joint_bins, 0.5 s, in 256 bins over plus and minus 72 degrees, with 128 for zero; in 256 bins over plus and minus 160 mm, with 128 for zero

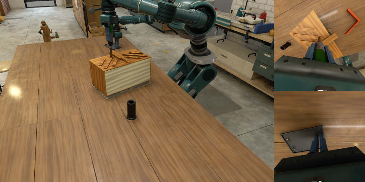R joints 44 51 -43 82 -118 93 170, 494 -382 787, 0 1 -100, -47 88 0, 7. L joints 108 39 -95 78 -78 99 19, 533 240 1048, 1 0 -100, -34 -94 -1, 31. Torso joints 350. Base. Camera 506 1301 1373, -9 -84 -53, -99 11 0

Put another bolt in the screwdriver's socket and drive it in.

127 128 128 128 128 127 129 19 128 128 128 128 128 128 128 3 128 128 128 128
